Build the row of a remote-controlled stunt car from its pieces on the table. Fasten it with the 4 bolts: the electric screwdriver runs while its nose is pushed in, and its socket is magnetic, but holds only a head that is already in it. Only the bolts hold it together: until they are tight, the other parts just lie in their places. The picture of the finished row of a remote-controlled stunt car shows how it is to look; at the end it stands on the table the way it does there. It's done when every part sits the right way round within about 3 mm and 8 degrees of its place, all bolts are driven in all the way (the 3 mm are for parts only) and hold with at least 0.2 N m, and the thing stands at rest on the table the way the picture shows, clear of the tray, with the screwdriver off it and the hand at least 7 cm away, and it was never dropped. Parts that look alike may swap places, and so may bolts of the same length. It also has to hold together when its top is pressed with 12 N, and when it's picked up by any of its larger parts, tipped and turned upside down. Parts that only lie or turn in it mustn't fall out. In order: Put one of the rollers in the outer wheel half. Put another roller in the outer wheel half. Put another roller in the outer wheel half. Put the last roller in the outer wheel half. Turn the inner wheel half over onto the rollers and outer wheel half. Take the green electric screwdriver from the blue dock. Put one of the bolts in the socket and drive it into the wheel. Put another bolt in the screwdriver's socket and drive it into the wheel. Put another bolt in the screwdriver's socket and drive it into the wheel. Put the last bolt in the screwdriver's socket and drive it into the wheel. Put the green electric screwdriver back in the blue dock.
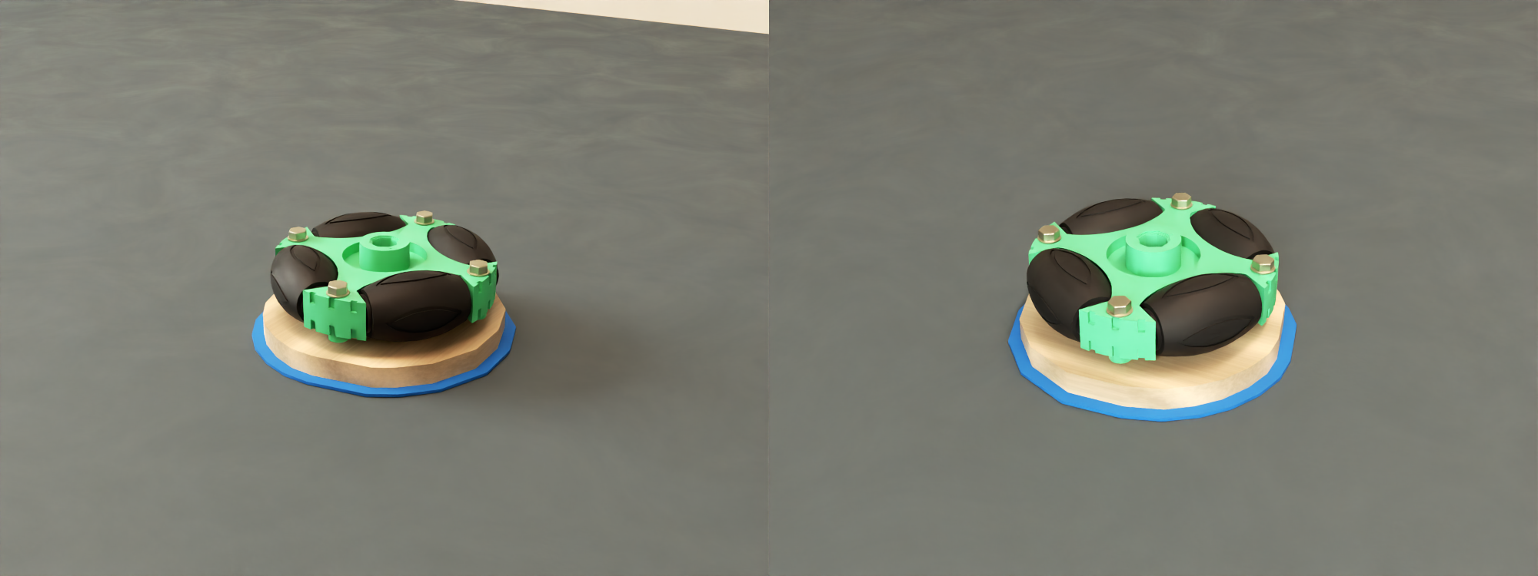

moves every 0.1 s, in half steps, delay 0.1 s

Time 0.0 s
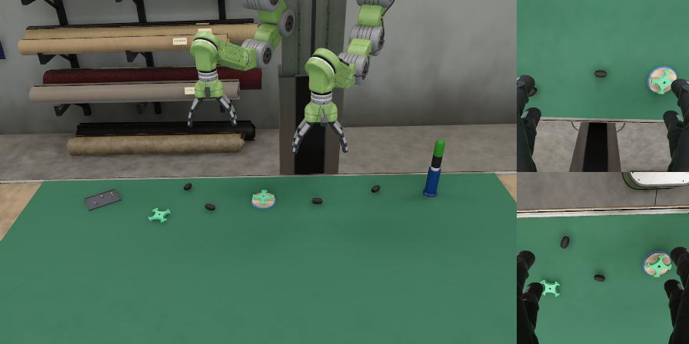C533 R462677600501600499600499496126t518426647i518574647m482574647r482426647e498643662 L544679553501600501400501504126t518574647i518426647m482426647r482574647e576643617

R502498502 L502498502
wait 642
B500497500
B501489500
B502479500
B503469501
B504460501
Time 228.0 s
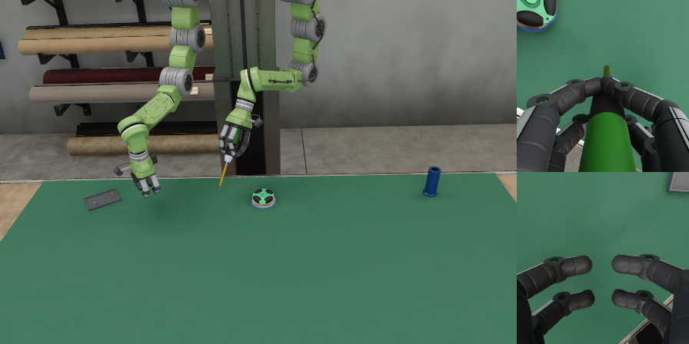C533 R399727576499599512449489585017t518483631i518516631m482516631r482484631e426657638 L476701585471586458439449439000t521503643i518495645m482498643r482507645e540666671

R408508535489540517500 L594486459545484476500
R410510537489540517500 L594482459545484476500
R408510537489540517500 L586484464541486478500
R406506533491540514500 L573494468535488480500
R415508530491536514500 L553502477523490485500
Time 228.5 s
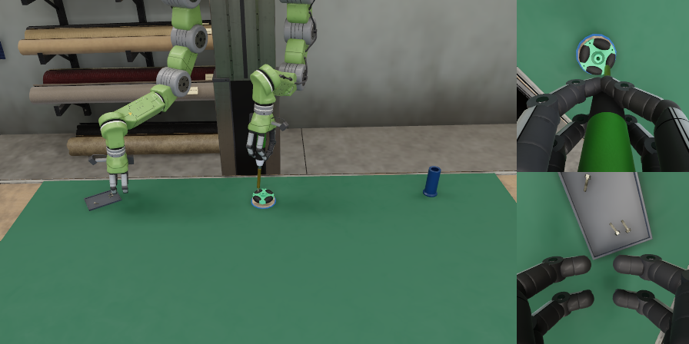C533 R374730585488599504485494599018t518483631i518517630m482517631r482483631e423660644 L501699575493599493442490419000t521503643i518495645m482498643r482507645e530661649

R431514525493530512500 L531508488514494491500
R457518518494520508500 L514508497
R480514509496510506500
R496508504
hold
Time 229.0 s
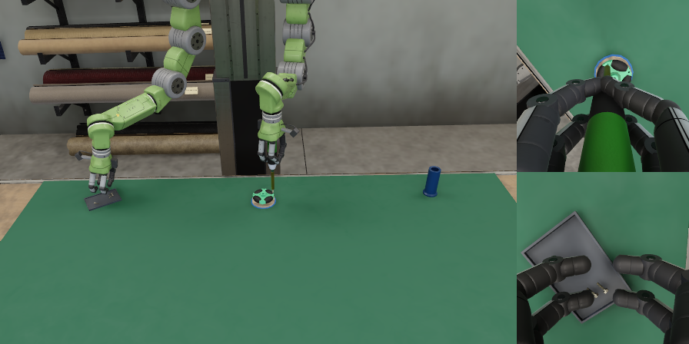C533 R359735590481598502509500600018t518483631i518517630m482517631r482483631e419661645 L509701572499600505446504416000t521503643i518495645m482498643r482507645e529657642

hold
hold
R500498502
hold
hold
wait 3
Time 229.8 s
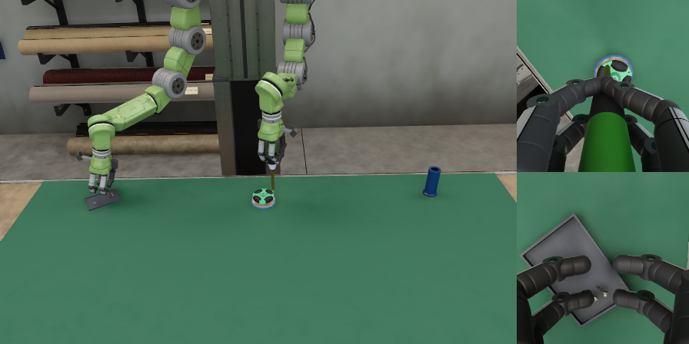C533 R359735590480598502509500600018t518483631i518517630m482517631r482483631e419661645 L509701572500600505446504416000t521503643i518495645m482498643r482507645e529657642

hold
hold
hold
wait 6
L502502502
L502510500
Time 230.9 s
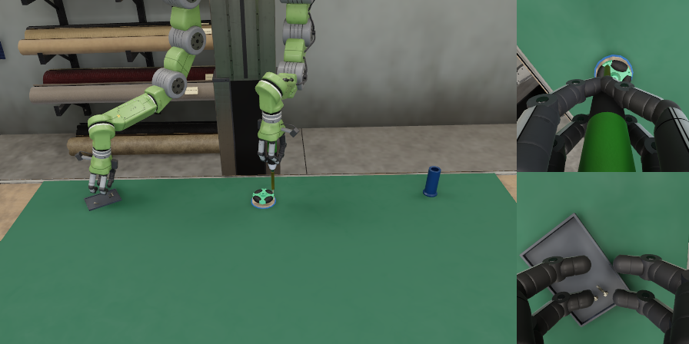C533 R359735590480598502509500600018t518483631i518517630m482517631r482483631e419661645 L509701572500600505446504416000t521503643i518495645m482498643r482507645e529657642

L500510500
L500506502
L500504504
L500506504
L502504504
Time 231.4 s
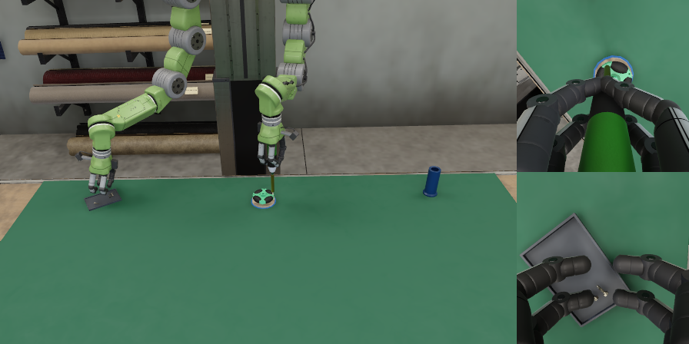C533 R359735590480598502509500600018t518483631i518517630m482517631r482483631e419661645 L509703572500600505446504416000t521503643i518495645m482498643r482507645e529658642

L502502502
hold
hold
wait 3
L502502502
L502510502
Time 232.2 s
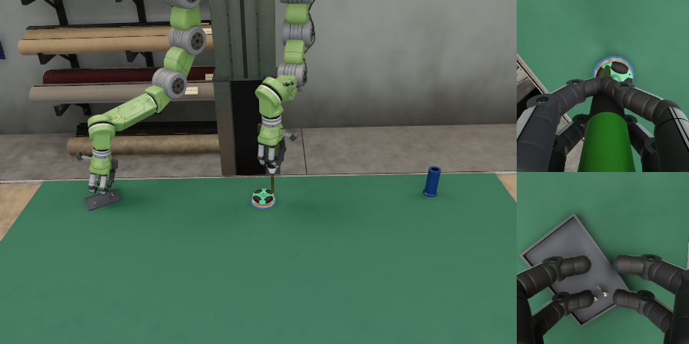C533 R359735590480598502509500600018t518483631i518517630m482517631r482483631e419661645 L509704572500600505446504416000t521503643i518495645m482498643r482507645e529659642

L502516502
L502518502
L502518504
hold
hold
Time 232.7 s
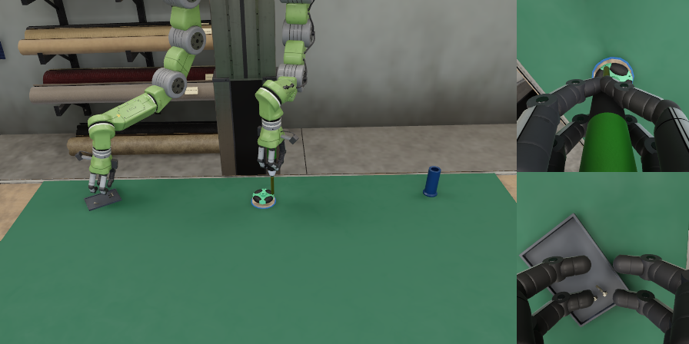C533 R359735590480598502509500600018t518483631i518517630m482517631r482483631e419661645 L509707571499600504446503416000t521503643i518494645m482498643r482507644e529660642

hold
Lr500459467
hold
hold
hold
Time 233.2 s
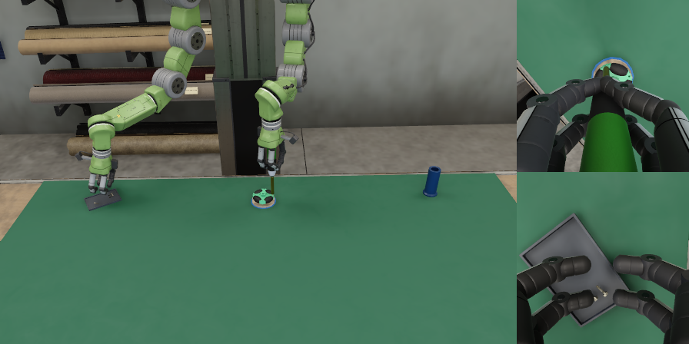C533 R359735590480598502509500600018t518483631i518517630m482517631r482483631e419661645 L509707571499600504446503416000t521503643i518494645m482498643r482507644e529660642

hold
hold
hold
hold
hold
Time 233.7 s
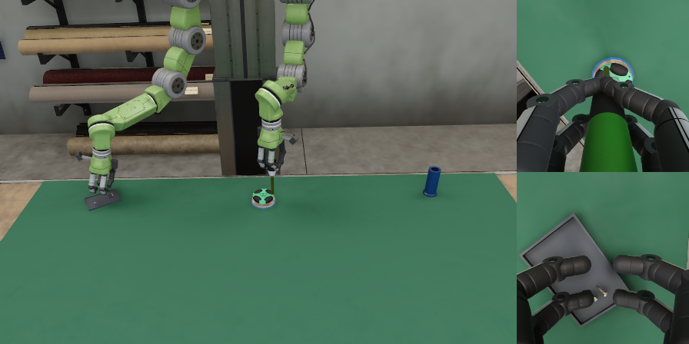C533 R359735590480598502509500600018t518483631i518517630m482517631r482483631e419661645 L509707571499600504446503416000t521503643i518494645m482498643r482507644e529660642

hold
hold
hold
hold
L504510506
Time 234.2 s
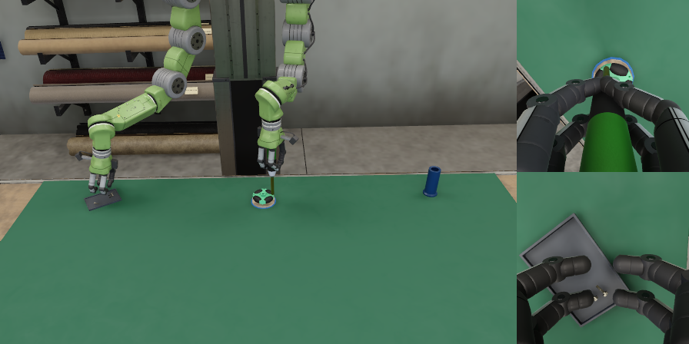C533 R359735590480598502509500600018t518483631i518517630m482517631r482483631e419661645 L509707571499600504446503416000t521503643i518494645m482498643r482507644e529660642

hold
hold
hold
hold
hold
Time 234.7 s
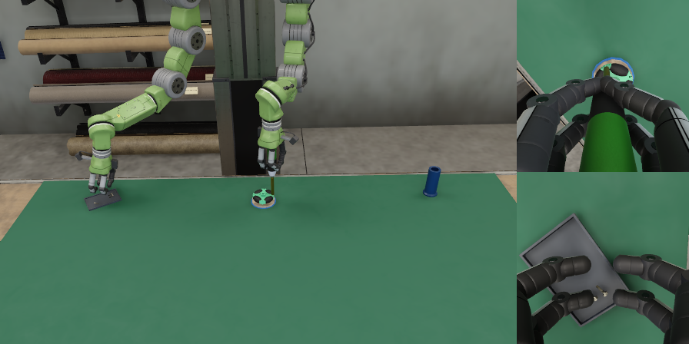C533 R359735590480598502509500600018t518483631i518517630m482517631r482483631e419661645 L509707571499600504446503416000t521503643i518495645m482498643r482507644e529660642

L502510504
hold
Rt500501500
R502504498500494500500
R504510494500486500500
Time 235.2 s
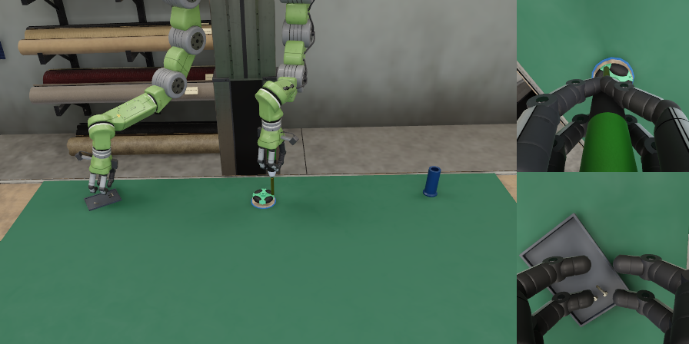C533 R359735590480598502509500600018t518483631i518517630m482517631r482483631e419661645 L509707571499600504446503416000t521503643i518494645m482498643r482507644e529660642

R506516494500482500500
R506522494500482500500
R506520496500488500500 L504510506
R502512500
R502504502
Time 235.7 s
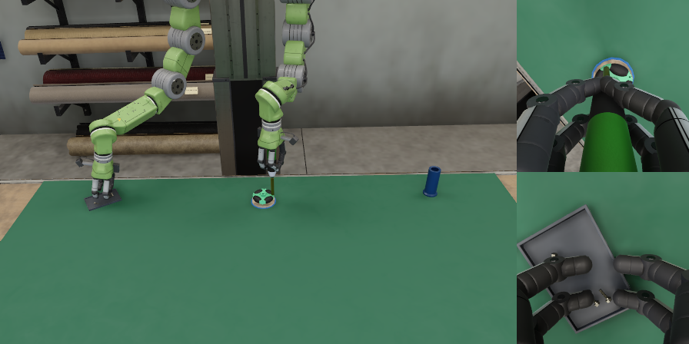C533 R359739588481598500496499600017t518484631i518517630m482517631r482483631e419661644 L509708571499600504446503416000t521503643i518495645m482498643r482507644e529660642

R502502502 L502510504
hold
hold
hold
L504510504
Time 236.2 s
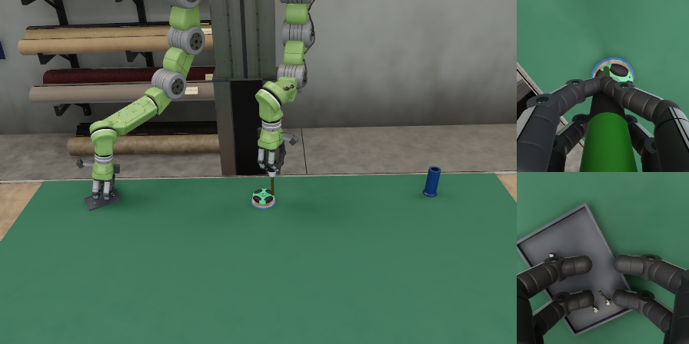C533 R359740588481598500495500600017t518484631i518517630m482517631r482483630e419662644 L509708571499600504446503416000t521503643i518494645m482498643r482507644e529660642

hold
R502500500 L502510506
hold
Rt500502500i500497500m500498500r500503500 Li500545464m500534471
R502502502t500502499i500497499m500497499r500503499 L502510504i500545463m500532473r500455465
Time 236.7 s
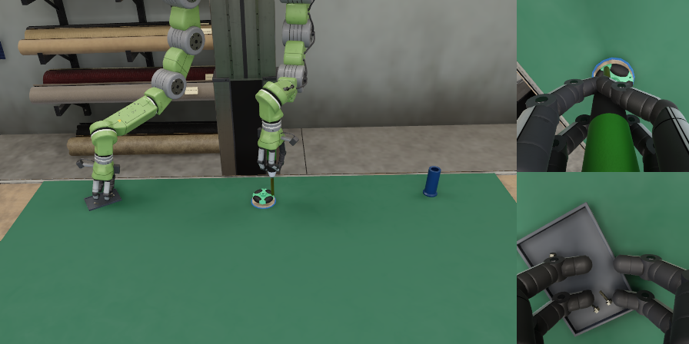C533 R359740588481598500496500600017t518484631i518517630m482516631r482483630e418662644 L509708572499600504446503416000t521500642i518492646m482502641r482510646e529660642

Rt500504498i500494497m500494497r500506497 Lt497476483r500455465
R500500502t500505497i500492496m500492496r500508496 L504510504
Rt500503498i500496498m500496498r500504498 Lm500533472
Rt500503499i500496499m500496499r500504499
R502498500t500503500i500497500m500496500r500503500
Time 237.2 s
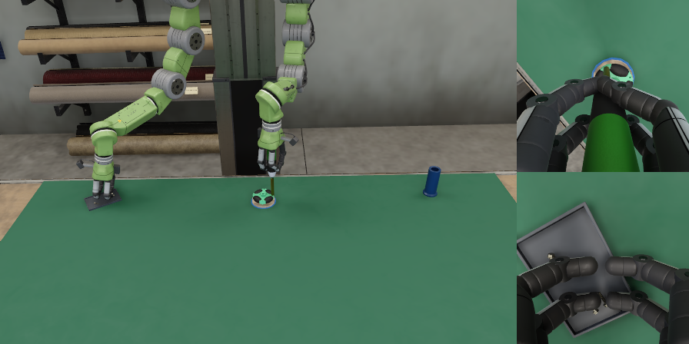C533 R359741588481598500496500600005t518489628i518509627m482509627r482491627e418662644 L509708571499600504446503416000t521501642i518493646m482502641r482510645e529660642

Ri500496499m500496499r500504499
R502500500i500499501m500498501r500501501
Rt500502500i500498500m500497499r500503499
Rt500500501i500500501m500499500r500501500
Rt500501499i500498499m500497498r500503498
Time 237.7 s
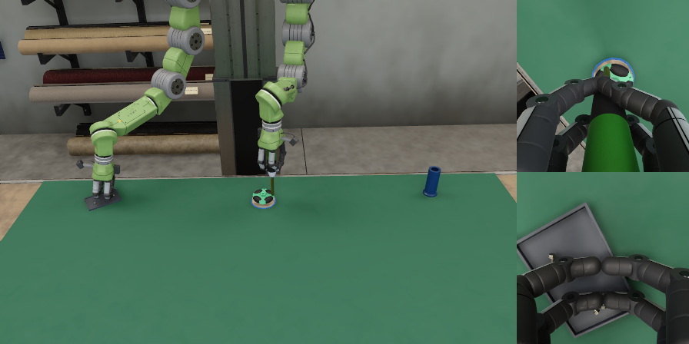C533 R359741588481598500496500600000t518492628i518507628m482507628r482492628e418662644 L509708571499600504446503416000t521501642i518493646m482502641r482510645e529660642

Rt500501499i500498499
Rt500504498i500496498m500494498r500506498
Rt500503499i500496499
hold
hold
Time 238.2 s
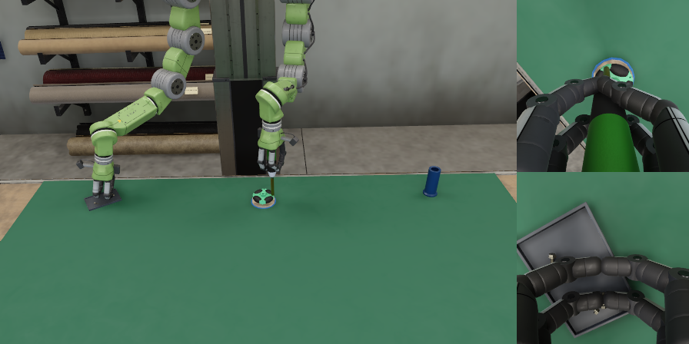C533 R359741588481598500496499600000t518493628i518506627m482507629r482493629e418662644 L509708571499600504446503416000t521501642i518493646m482502641r482510645e529660642

R502502502
hold
hold
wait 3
Rt500503498i500496497m500493496r500507496
R502496500t500505498i500493496m500491495r500509495
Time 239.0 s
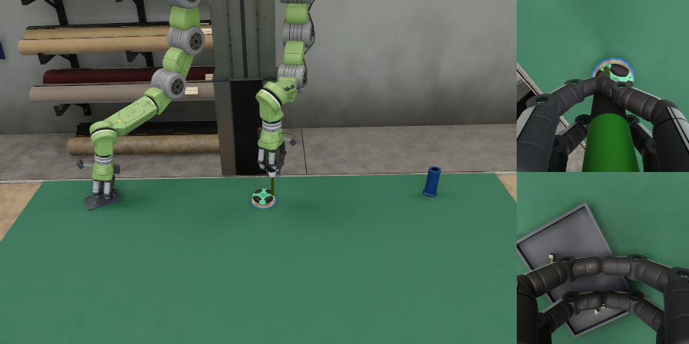C533 R359741588481598500495499600000t518493628i518505628m482507629r482493629e418662644 L509708571499600504446503416000t521501642i518493646m482502641r482510645e529660642

R500490500
R500482500t500505497r500509494
R502476500m500490494
R502478502
R502482502
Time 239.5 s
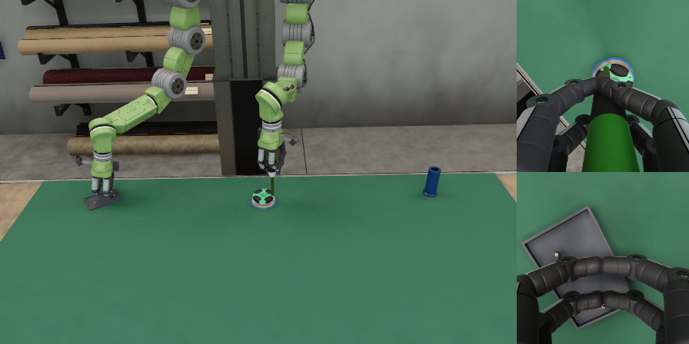C533 R359737588481598499495500600000t518494628i518505628m482507629r482493629e419661644 L509708571499600504446503416000t521501642i518493646m482501641r482510645e529660642

R502488502
L502512504
hold
hold
hold
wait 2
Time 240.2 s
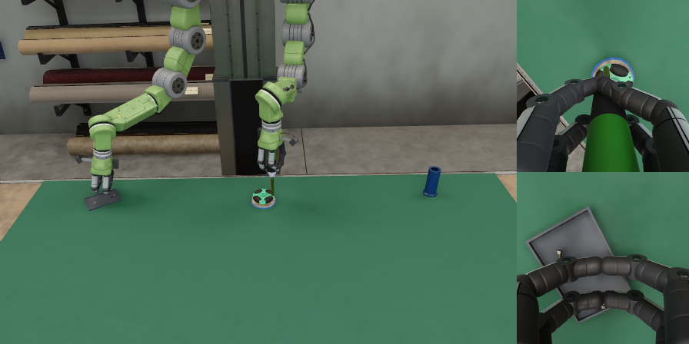C533 R359735588481598500496500600000t518494628i518505628m482507629r482493629e419661645 L509708571499600504446503416000t521501642i518493646m482501641r482509645e529660642

hold
hold
hold
hold
hold
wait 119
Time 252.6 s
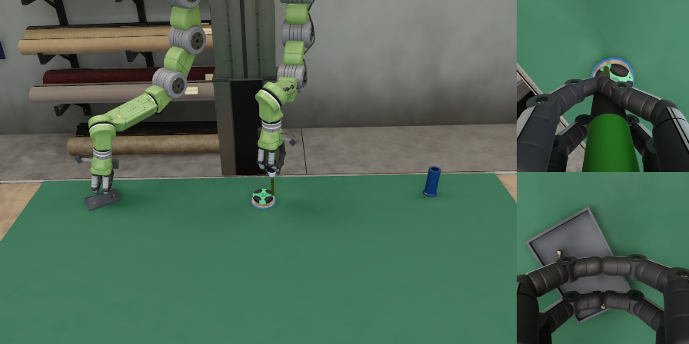C533 R359735588481598500496500600000t518494628i518505628m482507629r482493629e419661645 L509708571499600504446503416000t521501642i518493646m482501641r482509645e529660642

hold
hold
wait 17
L504508504
L504506504
L502500504498500500500
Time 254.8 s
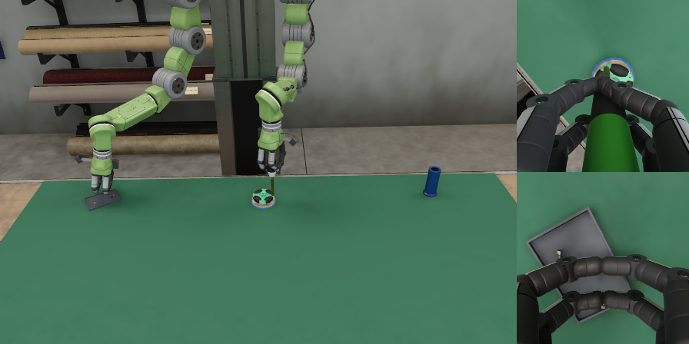C533 R359735588481598500496500600000t518494628i518505628m482507629r482493629e419661645 L509708571499600504446503416000t521501642i518493646m482501641r482509645e529660642

L502496506496500500500
L507496514490500502500
L509500522482500505500
L511502527476500507500
L512504531472500507500
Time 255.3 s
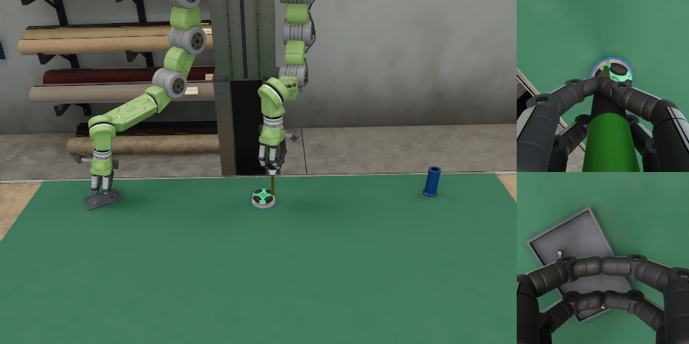C533 R359735588481598500496499600000t518494628i518505628m482507629r482493629e419661645 L509707574497600495446494416000t521501642i518493646m482501642r482509646e530662648

L512506531472500507500
L511506529472500507500
L511506527474500507500
L509506526476500507500
L509494522482500505500
